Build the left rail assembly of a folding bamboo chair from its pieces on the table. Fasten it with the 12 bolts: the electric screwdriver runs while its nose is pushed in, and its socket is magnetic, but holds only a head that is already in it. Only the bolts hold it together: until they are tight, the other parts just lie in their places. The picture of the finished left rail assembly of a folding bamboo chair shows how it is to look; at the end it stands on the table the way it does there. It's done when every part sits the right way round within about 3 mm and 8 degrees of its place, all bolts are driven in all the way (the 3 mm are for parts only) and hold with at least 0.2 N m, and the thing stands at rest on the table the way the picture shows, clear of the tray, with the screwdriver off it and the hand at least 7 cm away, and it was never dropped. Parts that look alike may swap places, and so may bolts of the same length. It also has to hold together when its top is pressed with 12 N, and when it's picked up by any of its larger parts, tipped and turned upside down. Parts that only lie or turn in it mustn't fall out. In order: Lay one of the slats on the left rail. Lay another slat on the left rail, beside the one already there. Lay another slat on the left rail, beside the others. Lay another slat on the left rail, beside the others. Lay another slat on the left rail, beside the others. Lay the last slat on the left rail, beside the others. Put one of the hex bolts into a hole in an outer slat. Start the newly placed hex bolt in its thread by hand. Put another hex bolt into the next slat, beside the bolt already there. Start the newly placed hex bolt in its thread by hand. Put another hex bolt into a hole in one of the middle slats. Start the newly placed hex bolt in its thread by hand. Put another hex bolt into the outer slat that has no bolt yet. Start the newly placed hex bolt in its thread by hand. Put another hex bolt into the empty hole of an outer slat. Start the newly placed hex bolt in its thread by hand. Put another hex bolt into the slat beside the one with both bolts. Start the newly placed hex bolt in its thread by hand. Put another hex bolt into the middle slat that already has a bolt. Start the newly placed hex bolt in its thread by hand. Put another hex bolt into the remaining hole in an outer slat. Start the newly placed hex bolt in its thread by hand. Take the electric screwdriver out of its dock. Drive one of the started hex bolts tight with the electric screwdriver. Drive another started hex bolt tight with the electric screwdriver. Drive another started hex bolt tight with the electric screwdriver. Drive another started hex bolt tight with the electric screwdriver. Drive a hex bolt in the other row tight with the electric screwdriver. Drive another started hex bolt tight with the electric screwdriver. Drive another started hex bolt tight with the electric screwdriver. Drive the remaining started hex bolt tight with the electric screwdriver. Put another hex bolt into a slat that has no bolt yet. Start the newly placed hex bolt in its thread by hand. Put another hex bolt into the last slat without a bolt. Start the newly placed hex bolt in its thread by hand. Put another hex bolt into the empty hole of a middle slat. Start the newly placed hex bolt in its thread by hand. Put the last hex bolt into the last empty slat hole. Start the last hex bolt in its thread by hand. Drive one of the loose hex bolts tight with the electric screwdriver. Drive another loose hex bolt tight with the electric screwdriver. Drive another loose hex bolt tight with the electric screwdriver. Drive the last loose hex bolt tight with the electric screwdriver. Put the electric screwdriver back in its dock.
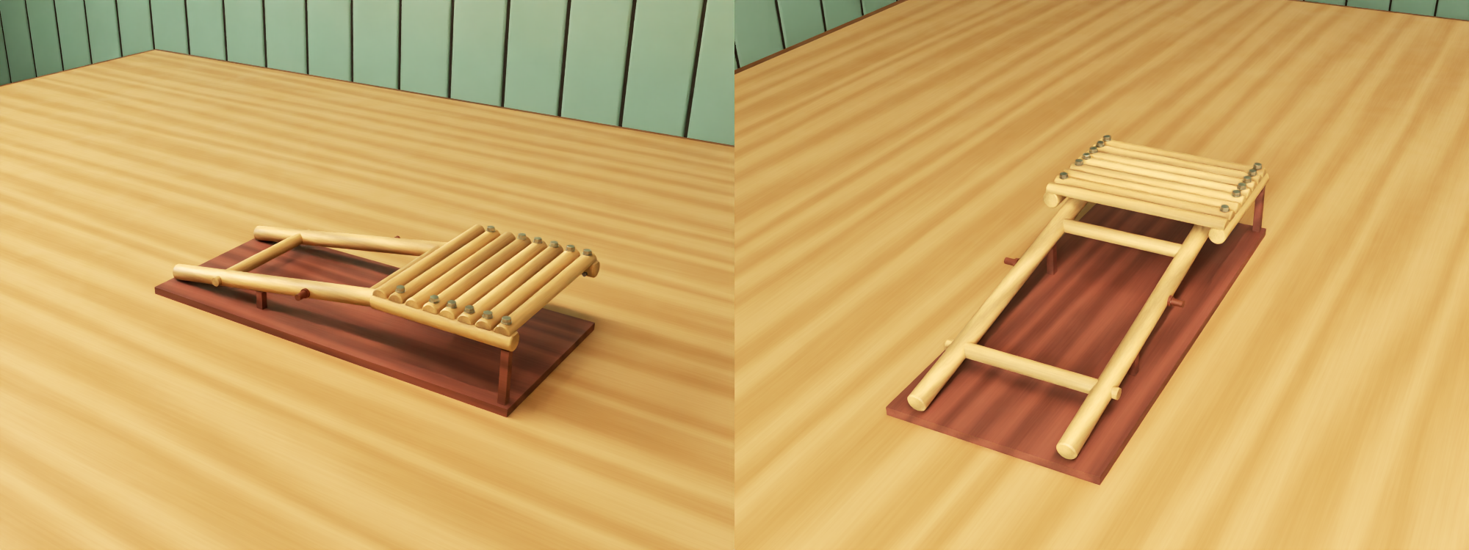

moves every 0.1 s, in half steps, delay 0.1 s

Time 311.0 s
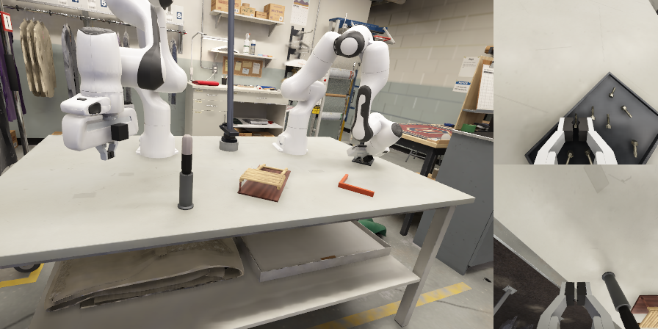C519 R418560410500600501528499596003e406444507 L662598597480570569596501527006e612459562

hold
L500500500500500500504
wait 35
L500498500
L502492498
L500484496
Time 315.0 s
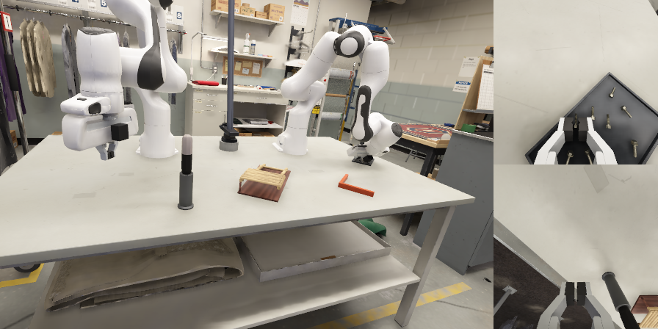C519 R418560410500600501528499596003e406444507 L662597597480570569596501527006e612459563

L499476494498502500500
L492470485496506500500
L485468472494510499500
L475470455492514497500
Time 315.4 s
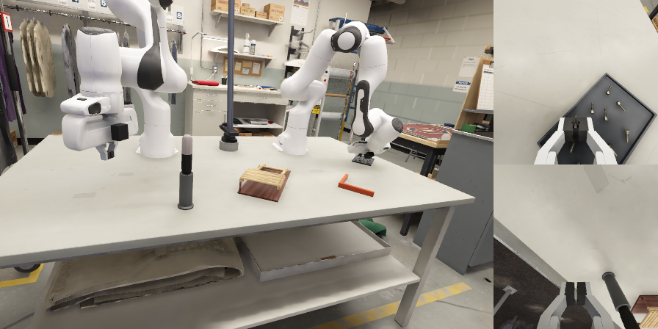C519 R418561410500600501528499596003e406444507 L661592595483572567597501524006e609455566

L468474442488520499500
L462484425484524498500
L457494415482526500500
L452500406482528500500
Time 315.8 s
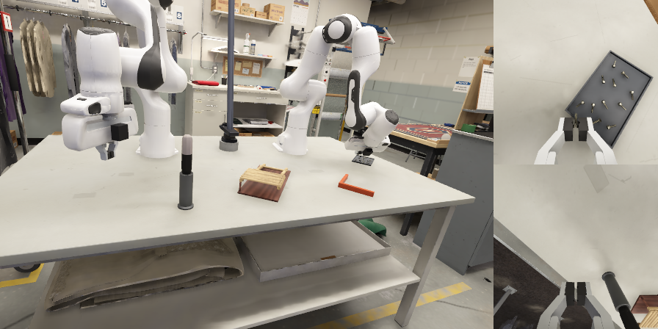C519 R418561410500600501528499596003e406444507 L654588581494578562600500509006e601447573

L452500404480530502500
L450500404480530502500
L450498406477530504500
L448496408477532506500
